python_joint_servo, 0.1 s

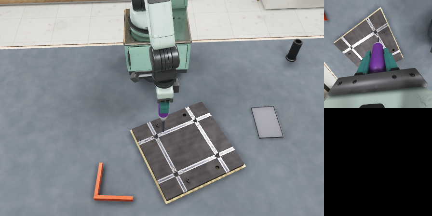R joints 0 24 7 127 -6 29 -81, 369 8 209, 0 0 -100, -100 -4 0, 34. Camera 1001 -31 1071, -58 3 -81, 5 100 0
arm.servo_j([-0.003, 0.421, 0.115, 2.220, -0.096, 0.504, -1.418])
arm.gripper.move(0.034)

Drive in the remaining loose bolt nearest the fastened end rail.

arm.servo_j([-0.005, 0.418, 0.113, 2.221, -0.098, 0.505, -1.415])
arm.gripper.move(0.025)
